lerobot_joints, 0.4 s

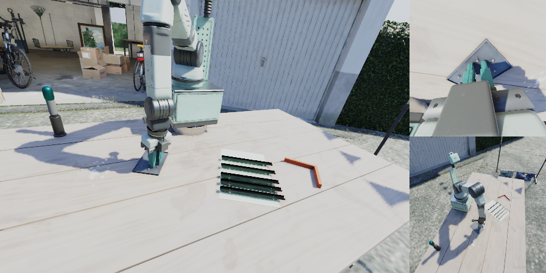R joints 38 54 4 122 -49 13 -11, 286 -254 24, -12 -5 -99, 41 -91 0, 17. Camera 861 -373 451, -77 43 -47, 43 90 11
{"j1.pos": 37.5, "j2.pos": 53.9, "j3.pos": 3.9, "j4.pos": 121.9, "j5.pos": -49.3, "j6.pos": 12.9, "j7.pos": -10.5, "grip.pos": 18}

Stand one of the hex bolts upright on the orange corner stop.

{"j1.pos": 37.0, "j2.pos": 54.9, "j3.pos": 3.2, "j4.pos": 121.4, "j5.pos": -49.5, "j6.pos": 12.2, "j7.pos": -10.2, "grip.pos": 14}
